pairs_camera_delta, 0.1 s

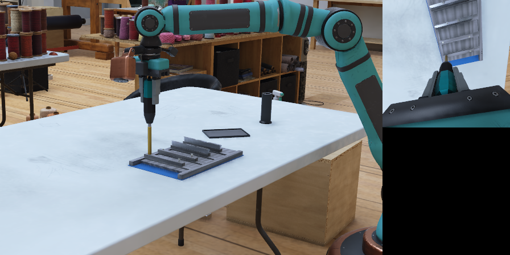R -121 -82 1833, -1 97 25, 80 16 -58, 34. Base. Camera 572, 2 -97 -25

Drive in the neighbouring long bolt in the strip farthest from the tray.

position x=+0 y=-2 z=+0 rotation rx=-0.1 ry=+0.1 rz=+0.0 grip=-10 | base forward=+0 left=+0 turn_left=+0.0
